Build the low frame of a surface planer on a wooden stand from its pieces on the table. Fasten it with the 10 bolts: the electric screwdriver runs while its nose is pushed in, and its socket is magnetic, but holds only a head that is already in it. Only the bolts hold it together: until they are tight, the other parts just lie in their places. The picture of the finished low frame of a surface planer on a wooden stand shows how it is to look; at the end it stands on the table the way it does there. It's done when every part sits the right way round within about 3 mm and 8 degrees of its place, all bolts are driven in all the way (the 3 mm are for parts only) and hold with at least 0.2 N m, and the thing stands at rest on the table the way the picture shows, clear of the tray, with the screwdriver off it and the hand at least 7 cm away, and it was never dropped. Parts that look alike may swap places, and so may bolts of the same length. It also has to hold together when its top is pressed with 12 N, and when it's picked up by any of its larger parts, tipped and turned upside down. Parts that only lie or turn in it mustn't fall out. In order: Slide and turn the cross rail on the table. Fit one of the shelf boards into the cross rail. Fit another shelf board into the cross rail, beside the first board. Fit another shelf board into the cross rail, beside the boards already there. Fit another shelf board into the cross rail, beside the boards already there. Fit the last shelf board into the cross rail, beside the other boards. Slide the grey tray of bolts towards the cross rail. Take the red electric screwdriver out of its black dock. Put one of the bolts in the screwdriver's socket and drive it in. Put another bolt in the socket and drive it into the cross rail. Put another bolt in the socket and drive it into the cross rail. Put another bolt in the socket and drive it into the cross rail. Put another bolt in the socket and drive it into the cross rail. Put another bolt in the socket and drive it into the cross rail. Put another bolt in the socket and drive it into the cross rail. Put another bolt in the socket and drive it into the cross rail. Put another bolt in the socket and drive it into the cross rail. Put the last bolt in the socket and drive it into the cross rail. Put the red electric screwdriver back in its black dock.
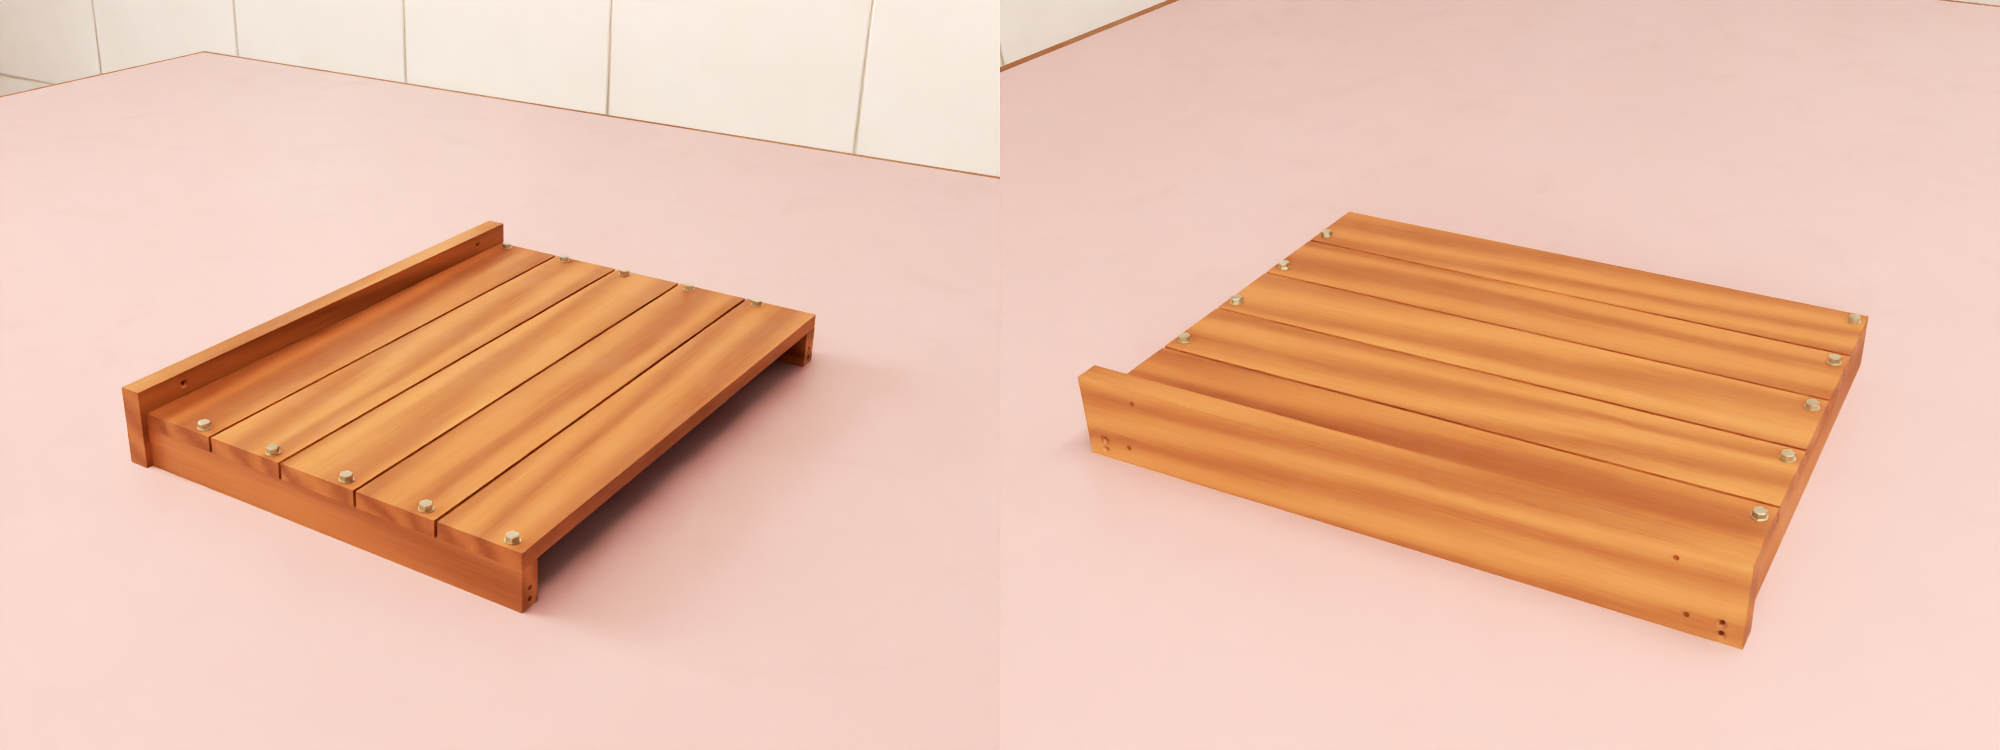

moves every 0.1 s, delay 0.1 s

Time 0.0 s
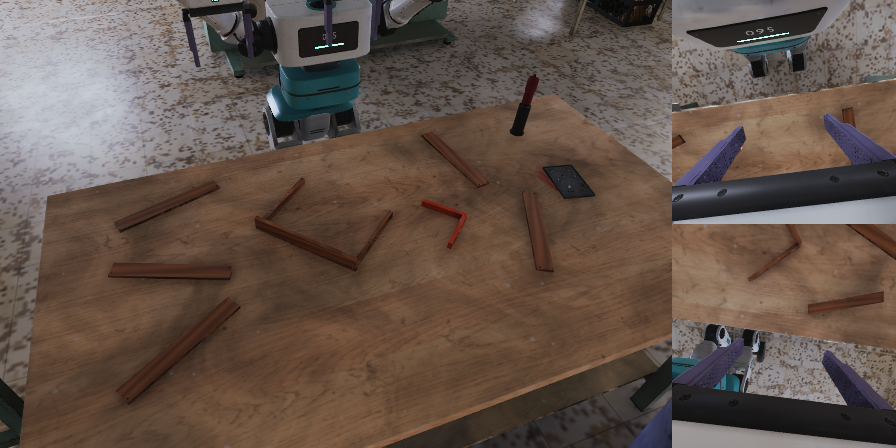C546 R424646547500600500406500467128e382612599 L510653590500600500595500532128e572620615

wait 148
R500500499500500499500
R501499498500501497500
R503497496499503494460
R504495495499504491460
R505493493499505487460
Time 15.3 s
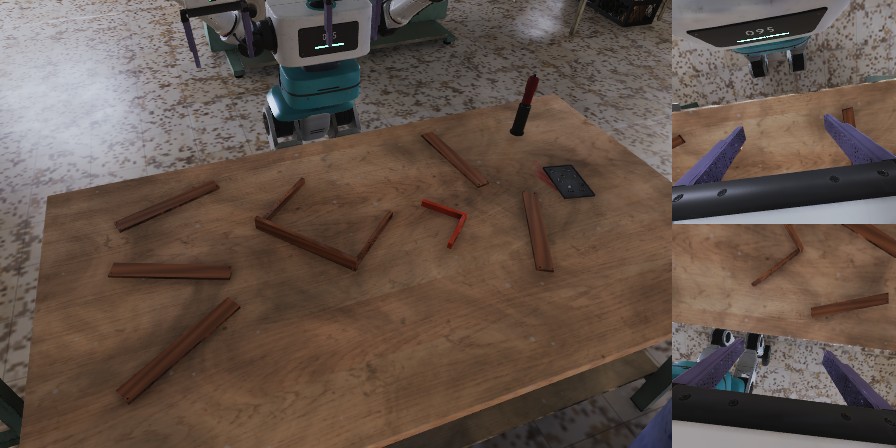C546 R425645546507600499405506470128e381613599 L510653590500600500595500532128e572620615

R505491490499506484500
R505490488498507484500
R505491488498507484460
R504493491499505487460
R501497496499502494460
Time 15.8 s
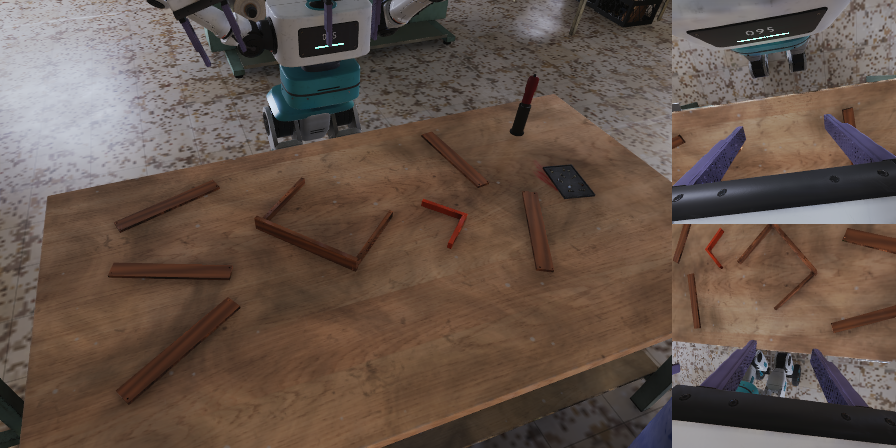C546 R428641540535594494408533481088e375619599 L510653590500600500595500532128e572620615

R501499499499501499460
R500500500500500500475
hold
hold
hold
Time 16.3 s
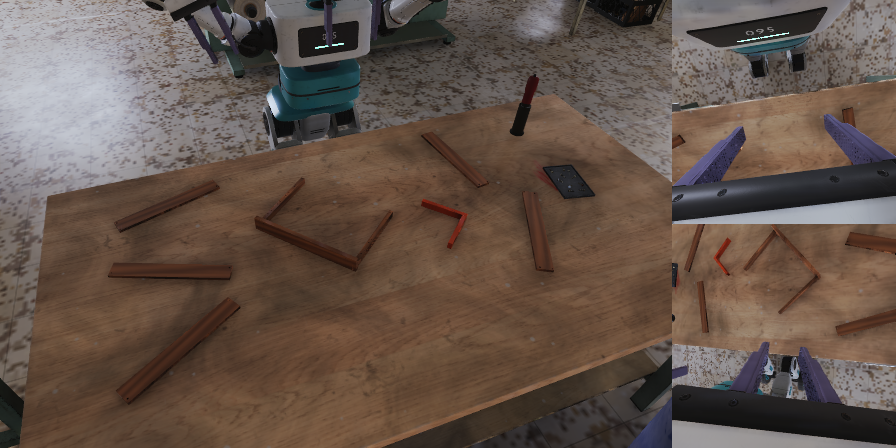C546 R428640539538592493409536481044e374620599 L509653590500600500595500532128e572620615

hold
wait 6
R501499499500501498500
R503495495499503492500
R504491491499506486500
R504490489498507484500
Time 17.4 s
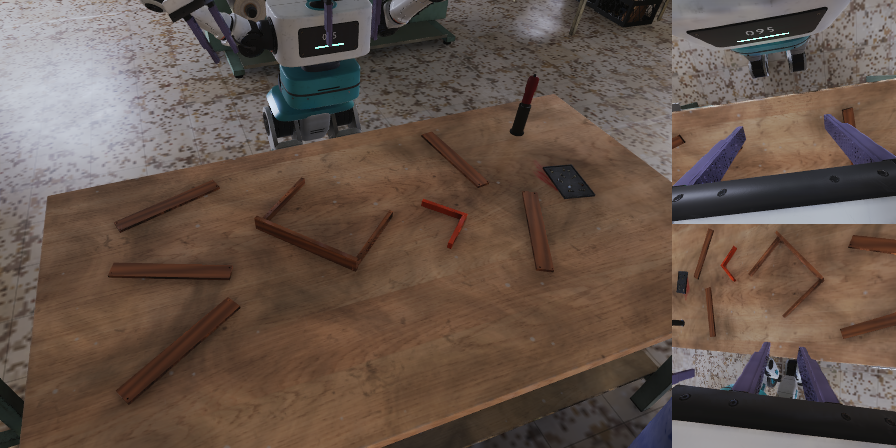C546 R429639538545589491411543484045e373622600 L510653590500600500595500532128e572620615

R505490488498507483500
R505489488498507483500
R504488488499507483500
R504487488499506483500
R503487488498506483500
